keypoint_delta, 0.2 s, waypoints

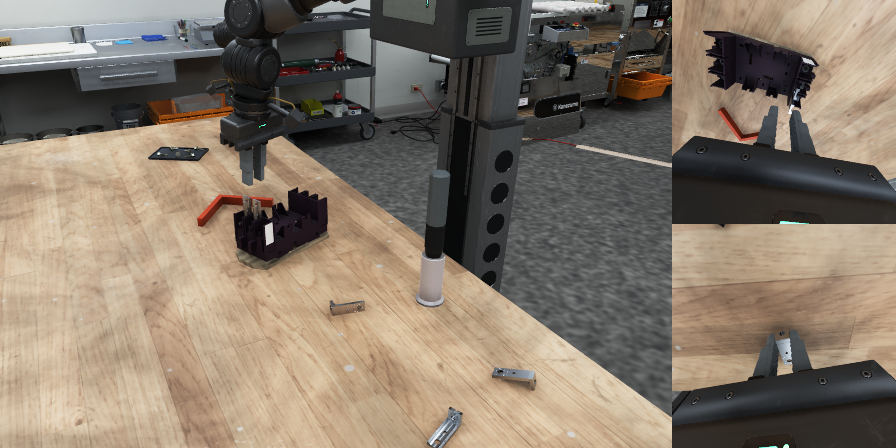R -297 509 1693, -1 100 -1, -59 1 81, 17. L -155 378 967, -8 99 10, -64 3 -77, 18. Base. Camera 540, 0 44 90, 100 1 0

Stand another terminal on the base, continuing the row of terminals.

R506480481483500501506501475 L507496513474492535472487537
